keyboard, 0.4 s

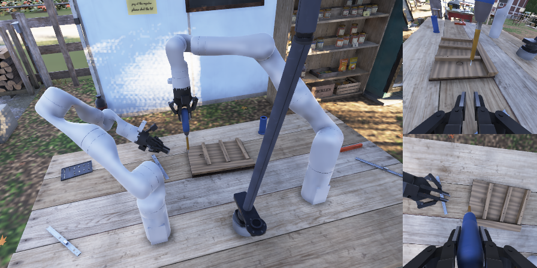R -102 551 971, 1 100 0, 94 -1 34, 32. L -220 744 977, 84 54 -9, 0 -15 -99, 14. Camera 1596, -3 56 83, 100 5 0

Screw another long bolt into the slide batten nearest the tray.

R> d16 r3 w17 x10 L> a90 r11 s7 k16 q11 j11 x4
